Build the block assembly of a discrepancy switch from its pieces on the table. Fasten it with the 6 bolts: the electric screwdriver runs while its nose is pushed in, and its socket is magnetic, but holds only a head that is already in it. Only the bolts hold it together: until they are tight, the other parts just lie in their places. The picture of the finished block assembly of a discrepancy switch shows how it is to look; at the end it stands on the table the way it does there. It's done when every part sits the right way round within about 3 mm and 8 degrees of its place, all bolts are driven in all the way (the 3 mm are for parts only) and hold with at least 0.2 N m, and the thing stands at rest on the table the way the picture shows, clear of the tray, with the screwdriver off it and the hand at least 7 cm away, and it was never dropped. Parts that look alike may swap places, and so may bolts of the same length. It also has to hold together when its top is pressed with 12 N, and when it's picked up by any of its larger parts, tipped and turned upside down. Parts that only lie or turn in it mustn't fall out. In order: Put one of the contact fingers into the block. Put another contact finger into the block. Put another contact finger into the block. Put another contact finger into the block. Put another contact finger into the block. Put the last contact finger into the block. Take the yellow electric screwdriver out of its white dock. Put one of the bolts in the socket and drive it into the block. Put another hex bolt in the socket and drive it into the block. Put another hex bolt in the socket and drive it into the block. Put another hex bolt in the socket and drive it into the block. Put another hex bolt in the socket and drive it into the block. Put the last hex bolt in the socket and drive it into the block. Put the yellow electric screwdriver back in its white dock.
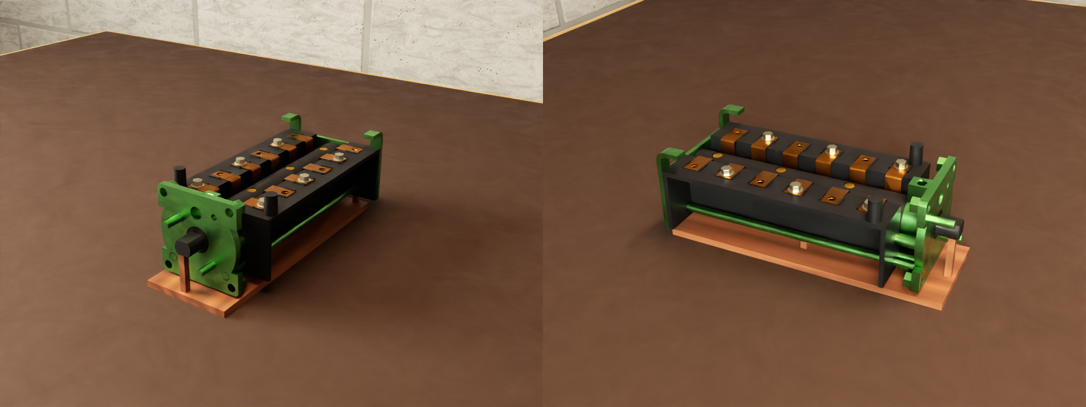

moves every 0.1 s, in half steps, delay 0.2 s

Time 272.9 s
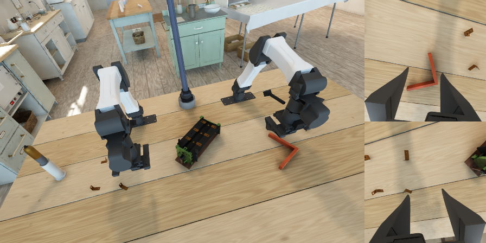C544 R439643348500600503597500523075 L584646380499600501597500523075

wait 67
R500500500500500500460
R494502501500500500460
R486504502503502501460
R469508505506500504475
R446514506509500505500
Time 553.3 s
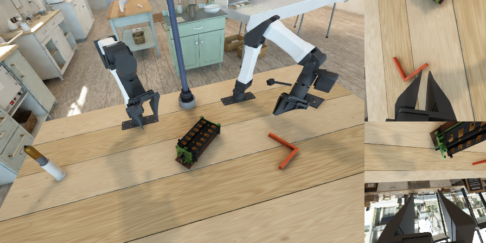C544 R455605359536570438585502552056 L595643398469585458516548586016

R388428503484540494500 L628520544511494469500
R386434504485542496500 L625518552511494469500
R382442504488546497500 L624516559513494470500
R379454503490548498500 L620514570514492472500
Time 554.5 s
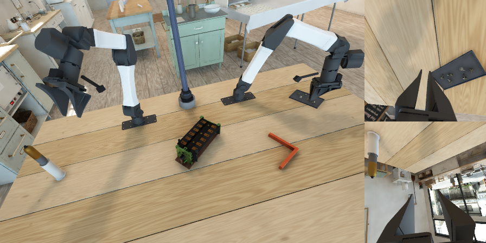C544 R395589355477561424596503473056 L653650433516597482522514596016

R387558490515536494500 L559506596519494489500
R388566494515534494500 L541504569515496494500
R388572499514532492500 L525502543
R390580502515530489500 L512502523
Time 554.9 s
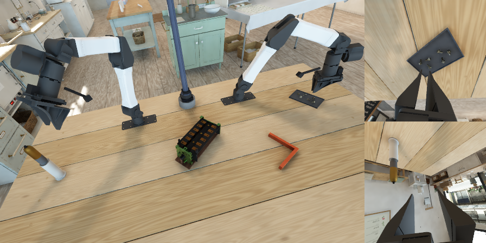C544 R375598353464568436588503453056 L663651449524597494519502598016

R395586509515528489500
R401590513515526489500 L504500505502500499500
R411588515515524489500
R426578510511520491500
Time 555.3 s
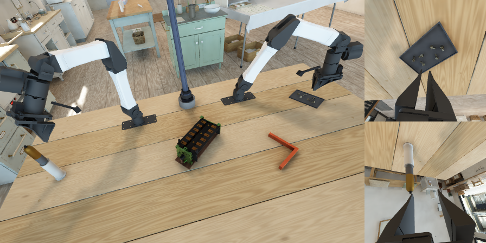C544 R357612354459575448580502440056 L664651451524597495519500598016

R445568504508514494500 L502502506
R464550503
R480532500 L503502503
hold
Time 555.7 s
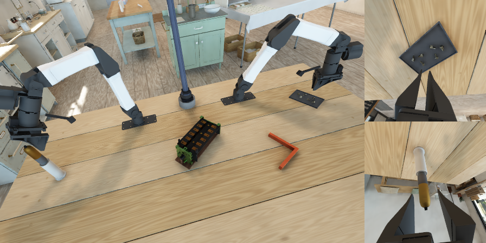C544 R348622355458579455575503434056 L664651452524597495519500598016

R494510501502502499500
hold
hold
hold
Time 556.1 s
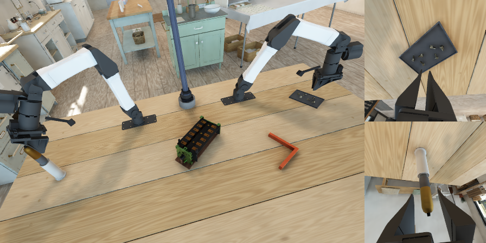C544 R346624355458579456574503433056 L664651452524597495519500598016

hold
hold
hold
hold
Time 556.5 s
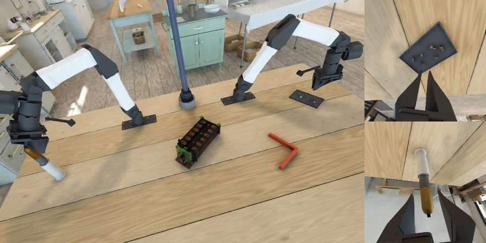C544 R346625355458579456574503433056 L664651452524597495519500598016

hold
hold
hold
hold
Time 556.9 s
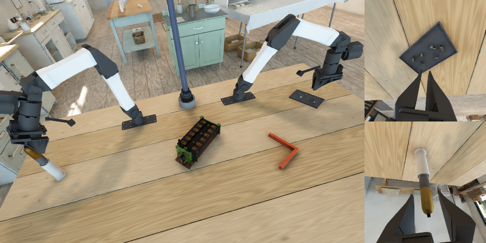C544 R346625355458579456574503433056 L664651452524597495519500598016

hold
hold
hold
hold
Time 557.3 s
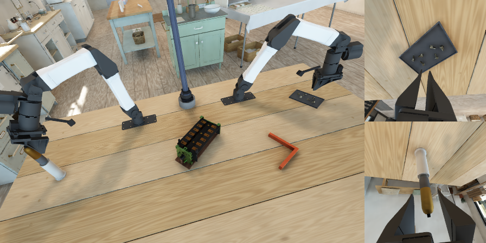C544 R346625355458579456574503433056 L664651452524597495519500598016

hold
hold
hold
hold
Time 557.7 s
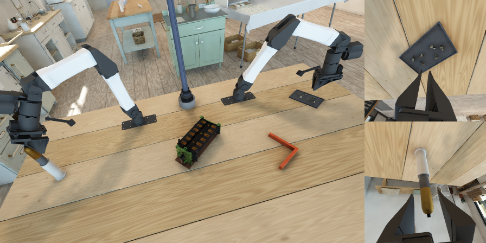C544 R346625355458579456574503433056 L664651452524597495519500598016

hold
hold
hold
hold
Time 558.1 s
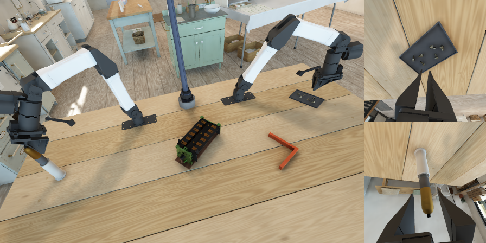C544 R346625355458579456574503433056 L664651452524597495519500598016

hold
hold
hold
R496504500
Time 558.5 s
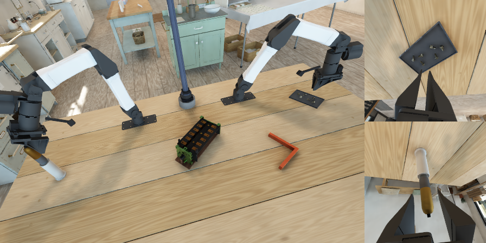C544 R346625355458579456574503433056 L664651452524597495519500598016

R493508499
R488514497
R485520491
R483528486
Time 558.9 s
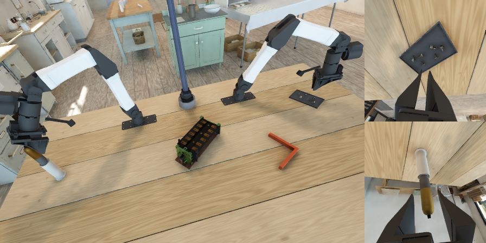C544 R345625355458579456574502433056 L664651452524597495519500598016

R479534483
R478536484501500497500
R482534484
R486528489
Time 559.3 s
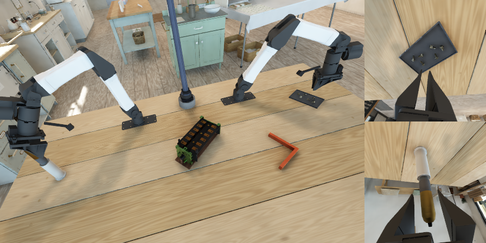C544 R342630352458579456574502433056 L664651452524597495519500598016

R487520490
R491514493
R493512494
hold
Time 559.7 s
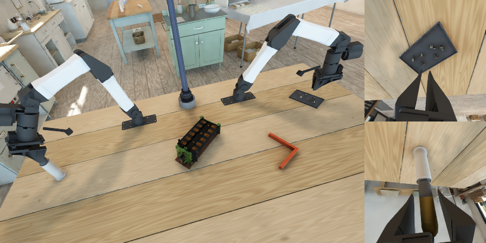C544 R340633350458580456574502433056 L664651452524597495519500598016

hold
R498504501
hold
hold
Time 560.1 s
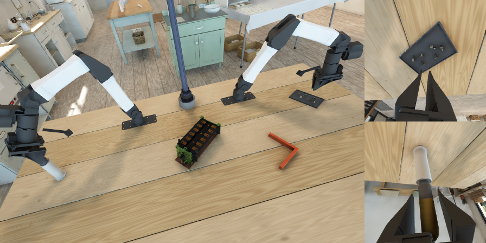C544 R340634350458580456574502433056 L664651452524597495519500598016

hold
hold
hold
hold
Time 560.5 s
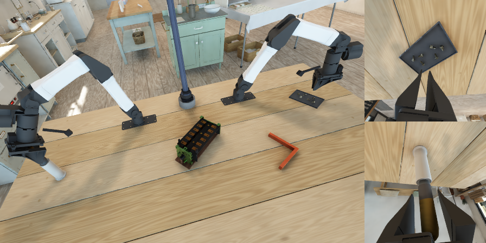C544 R340634350458580456574502433056 L664651452524597495519500598016

hold
hold
hold
hold
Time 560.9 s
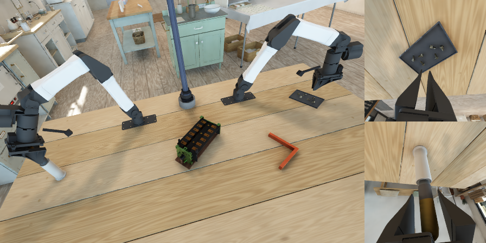C544 R340634350458580456574502433056 L664651452524597495519500598016

hold
hold
hold
hold
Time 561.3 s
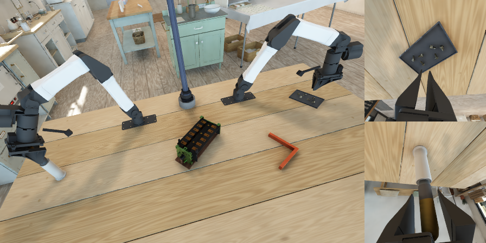C544 R340634350458580456574502433056 L664651452524597495519500598016

hold
hold
hold
hold
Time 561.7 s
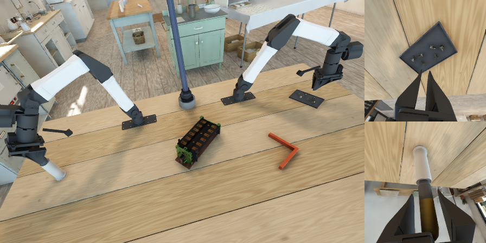C544 R340634350458580456574502433056 L664651452524597495519500598016

R499502498
R501498497500500500460
R498498501500500500460
R498498501500500500460
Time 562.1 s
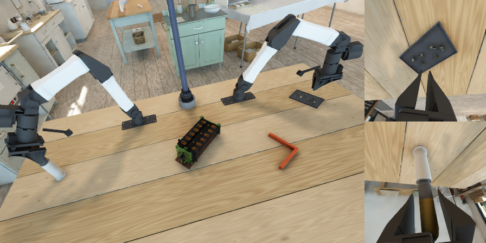C544 R341634349458580456574502433052 L664651452524597495519500598016

R499498498501500502471
hold
hold
R496498502
